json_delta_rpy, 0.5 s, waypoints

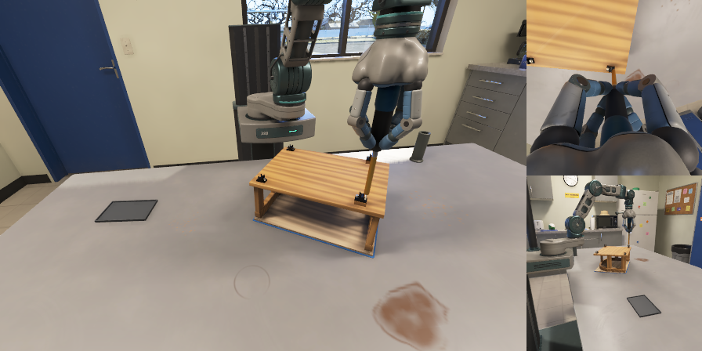R 650 128 281, 5 1 -100, 96 29 5, 16, tips 0 -17 154, 17 0 155, 0 18 155, -17 0 155. Base. Camera 1024 -125 448, -86 10 -51, 14 99 -4

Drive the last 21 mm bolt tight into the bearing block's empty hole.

{"arm": {"position": {"x": -0.3, "y": -1.0, "z": -4.1}, "grip": 0.01, "thumb": {"thumb_x": 1.0, "thumb_y": 18.0, "thumb_z": -11.0}, "index": {"index_x": -28.1, "index_y": 1.0, "index_z": -19.0}, "middle": {"middle_x": 3.0, "middle_y": -34.0, "middle_z": -27.0}, "ring": {"ring_x": 30.0, "ring_y": 1.0, "ring_z": -21.0}}, "base": {"forward": 0.1, "left": -0.1, "turn_left": 0.0}}
